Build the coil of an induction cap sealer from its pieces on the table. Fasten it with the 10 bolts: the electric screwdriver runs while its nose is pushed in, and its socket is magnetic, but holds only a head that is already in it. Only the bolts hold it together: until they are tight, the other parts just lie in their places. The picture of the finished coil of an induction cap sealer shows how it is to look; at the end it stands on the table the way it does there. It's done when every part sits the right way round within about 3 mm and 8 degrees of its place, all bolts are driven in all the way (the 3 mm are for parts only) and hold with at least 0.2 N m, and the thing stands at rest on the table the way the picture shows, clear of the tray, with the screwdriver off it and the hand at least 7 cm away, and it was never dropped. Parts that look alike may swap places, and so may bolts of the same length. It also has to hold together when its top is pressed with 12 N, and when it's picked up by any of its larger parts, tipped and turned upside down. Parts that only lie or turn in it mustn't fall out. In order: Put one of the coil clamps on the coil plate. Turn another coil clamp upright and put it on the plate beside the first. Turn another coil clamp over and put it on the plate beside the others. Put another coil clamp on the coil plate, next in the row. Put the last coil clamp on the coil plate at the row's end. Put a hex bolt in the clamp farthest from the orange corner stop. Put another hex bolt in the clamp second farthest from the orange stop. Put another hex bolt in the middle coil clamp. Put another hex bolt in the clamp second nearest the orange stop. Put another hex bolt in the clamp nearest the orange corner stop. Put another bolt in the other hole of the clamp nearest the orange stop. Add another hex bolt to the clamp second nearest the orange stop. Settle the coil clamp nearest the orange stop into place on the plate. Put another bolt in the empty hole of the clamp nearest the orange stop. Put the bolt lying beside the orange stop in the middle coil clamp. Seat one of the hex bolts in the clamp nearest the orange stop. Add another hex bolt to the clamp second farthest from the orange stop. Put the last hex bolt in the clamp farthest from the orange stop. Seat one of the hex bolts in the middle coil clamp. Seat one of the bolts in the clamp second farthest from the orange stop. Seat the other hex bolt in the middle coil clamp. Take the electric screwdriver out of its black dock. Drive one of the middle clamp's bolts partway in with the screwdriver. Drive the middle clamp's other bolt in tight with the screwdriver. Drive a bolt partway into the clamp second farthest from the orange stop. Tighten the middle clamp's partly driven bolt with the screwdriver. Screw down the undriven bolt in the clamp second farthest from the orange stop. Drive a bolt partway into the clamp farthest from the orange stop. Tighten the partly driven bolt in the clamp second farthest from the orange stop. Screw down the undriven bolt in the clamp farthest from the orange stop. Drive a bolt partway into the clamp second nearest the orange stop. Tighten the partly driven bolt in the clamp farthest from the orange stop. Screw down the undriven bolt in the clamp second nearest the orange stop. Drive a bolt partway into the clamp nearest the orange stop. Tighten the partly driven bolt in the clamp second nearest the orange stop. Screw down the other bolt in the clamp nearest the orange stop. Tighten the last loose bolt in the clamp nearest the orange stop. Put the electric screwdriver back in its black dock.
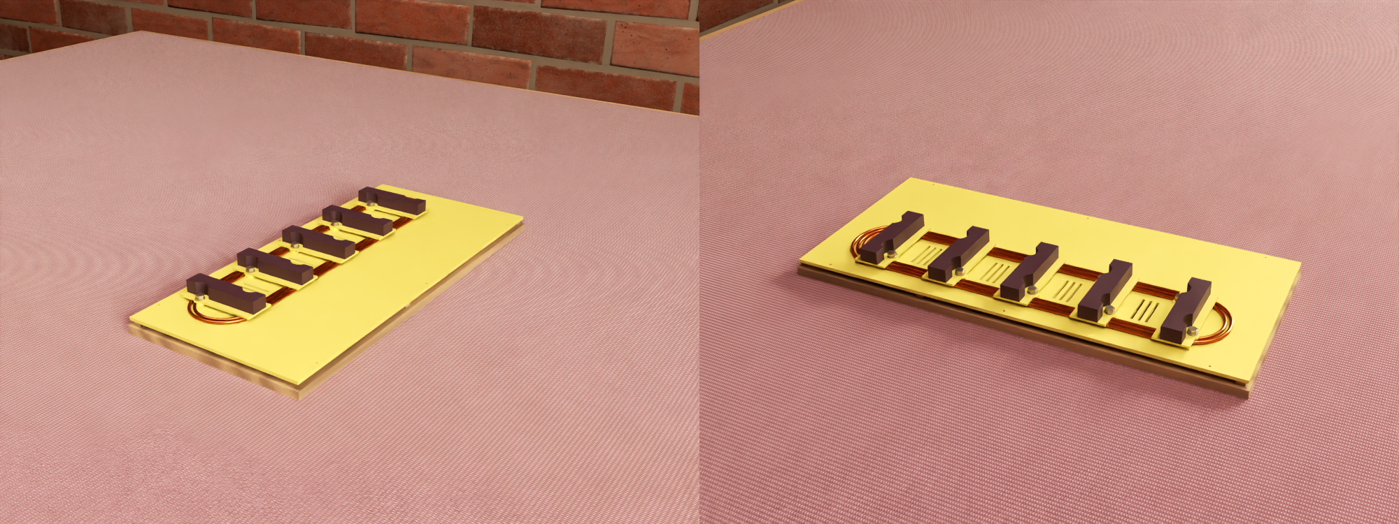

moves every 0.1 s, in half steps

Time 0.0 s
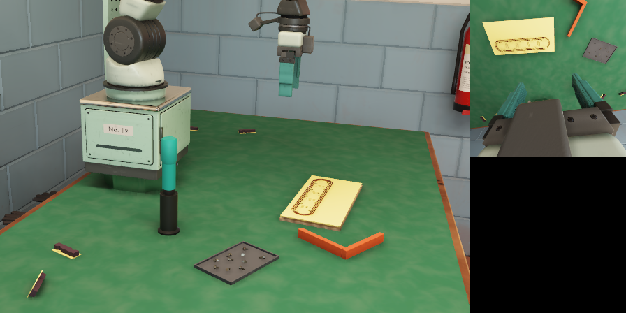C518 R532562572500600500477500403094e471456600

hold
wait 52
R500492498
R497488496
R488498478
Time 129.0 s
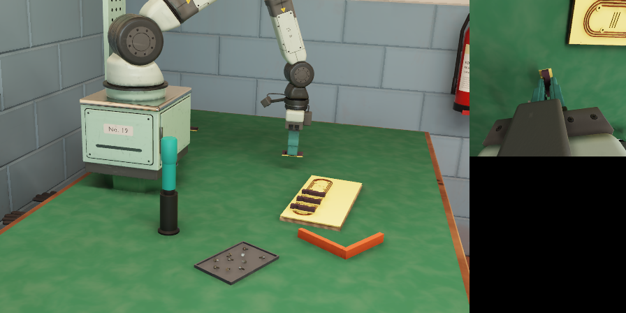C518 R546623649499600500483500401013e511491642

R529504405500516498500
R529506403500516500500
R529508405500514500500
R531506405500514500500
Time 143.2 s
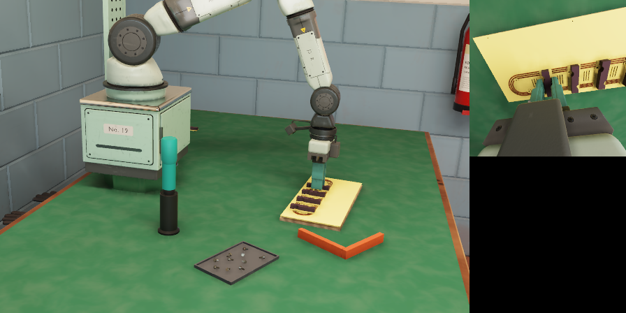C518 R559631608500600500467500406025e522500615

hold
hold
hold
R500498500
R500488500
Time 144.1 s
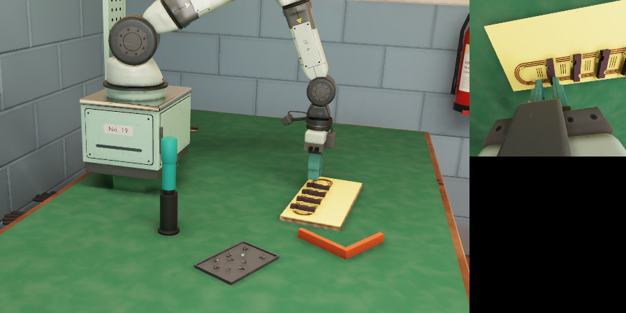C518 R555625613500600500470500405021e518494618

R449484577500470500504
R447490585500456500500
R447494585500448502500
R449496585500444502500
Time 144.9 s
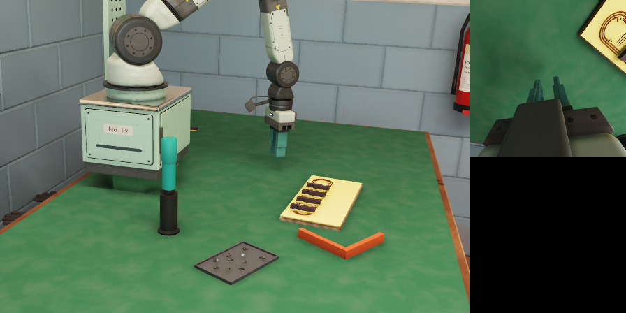C518 R534623647500600499538499407025e509486640

R448498579500442500500
R448500579500442502497
R450500579500444502500
R448498579500442500500
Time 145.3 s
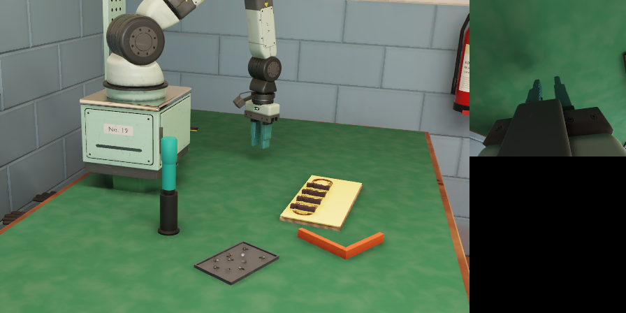C518 R521622667500600499577500437025e502486652

R448498579502442500500
R448500579502444500500
R448500581500442500500
R448498581500442500500
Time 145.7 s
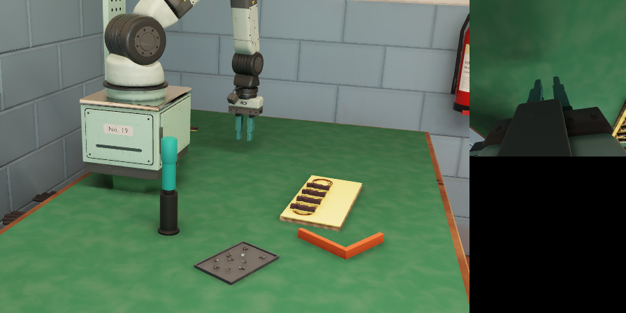C518 R510622684500600500597500475024e494486663

R446500579500442500500
R449502577500444500504
R448500579500442502500
R450498581500442502500
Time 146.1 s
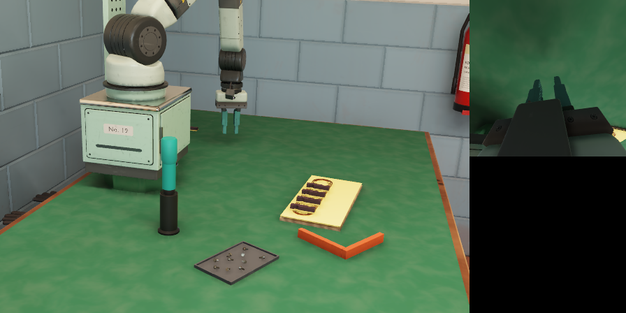C518 R498622701500600500598500519028e488488671

R448500581500442500497
R448502579500442500500
R450502581502442500500
R452502578502442500500
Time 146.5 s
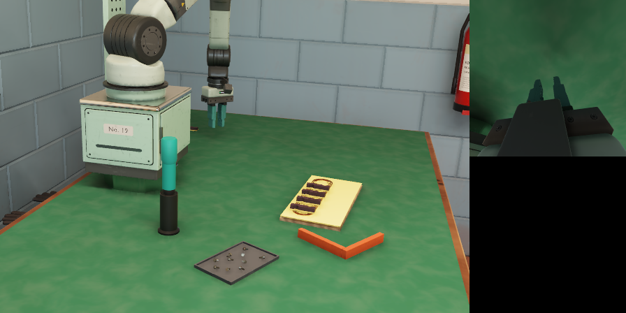C518 R487622719500600500580500560025e484493679

R453502576500444500500
R450506583500442500500
R449508585500444500500e481544538
R449510585500450500500
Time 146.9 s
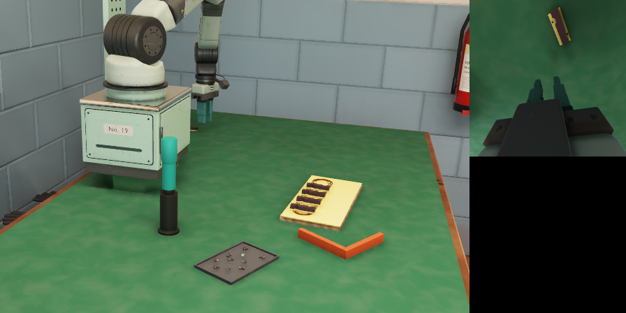C518 R476623737500600499548500588025e481501686

R448516583502456500500
R449530577502468500500
R456540561500480500500
R472542536
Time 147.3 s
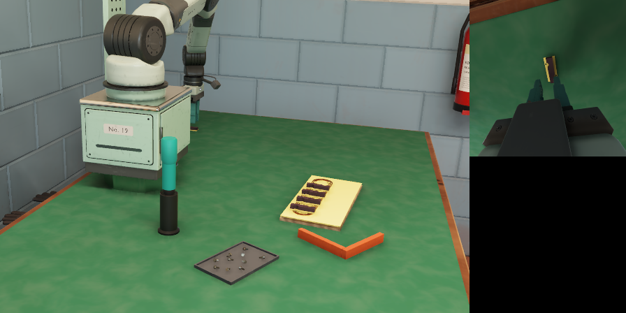C518 R466629753500600499524501597025e475515695

R488538514502498500500
R497526505
R500514502
hold
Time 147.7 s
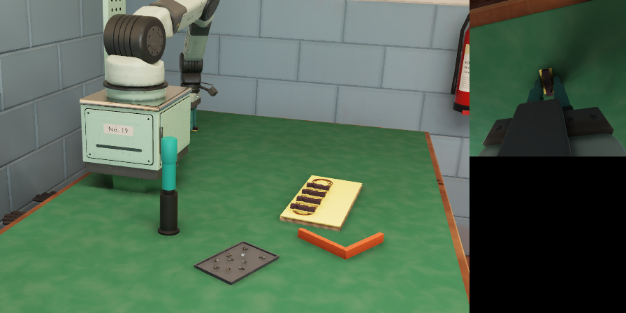C518 R464635755500600500523500597025e474520697

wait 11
R500500500500500500493
hold
hold
R500500500500500500504
hold
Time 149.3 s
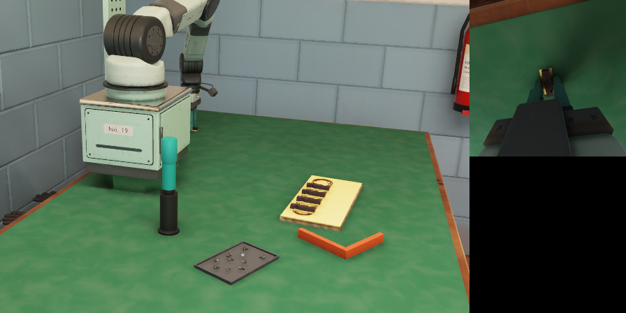C518 R464635755500600500523500597025e474520697

hold
R500500500500500500504
R500500500500500500504
hold
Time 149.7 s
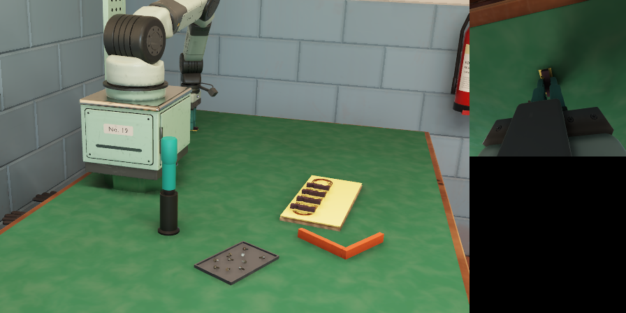C518 R464635755500600500523500597013e474520697

R500500500500500500504
hold
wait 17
R500496500
R500484500
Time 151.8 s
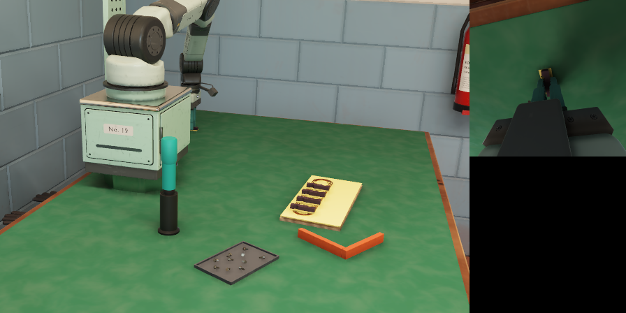C518 R464635755500600500523500597013e474520697

R506472489
R524468467
R545468445
R554472429
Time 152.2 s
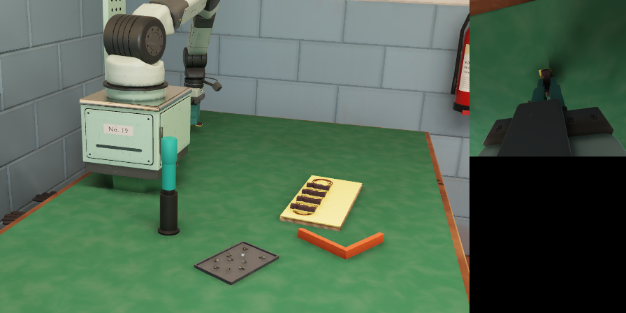C518 R469629748501600500523499597013e478511692

R556478420498502502500
R560482418
R558486420500502500500
R560490418
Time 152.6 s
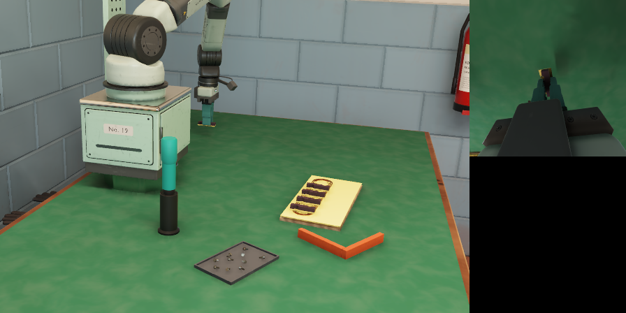C518 R482624731500600501524499597013e487500682

R560492418498502500500
R562496417498504500500
R562498417
R564498417500502500500
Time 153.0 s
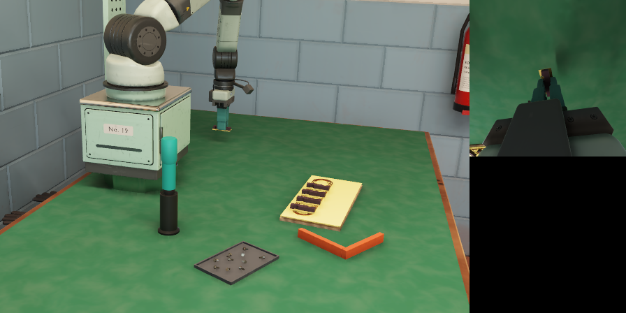C518 R493623715500600500526500597013e495494671

R562498419498502500500
R563498415498504500500
R563498415
R562500417500502500500
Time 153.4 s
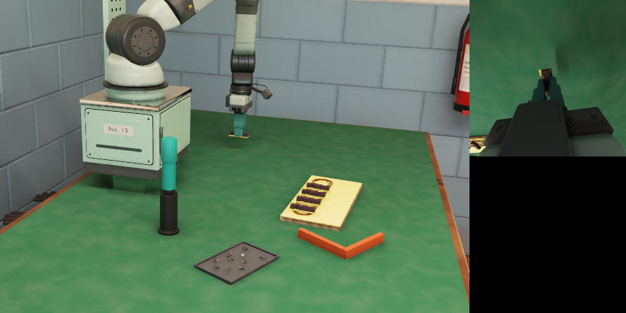C518 R509623694500600500528500596013e503491658

R560502420500502498500
R560502418
R560502420500502500500
R560502418500504500500
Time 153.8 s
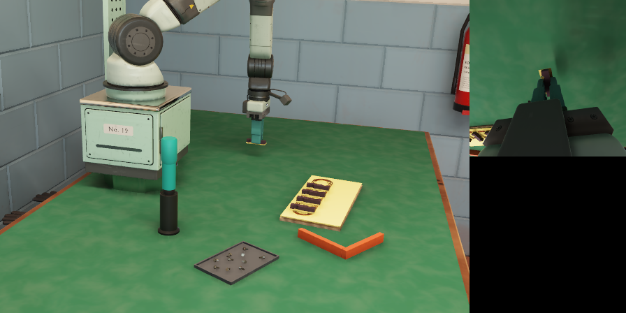C518 R522623676500600500529500596013e510491644

R558502420
R560502420500502500500
R560502420500504500500
R560502418
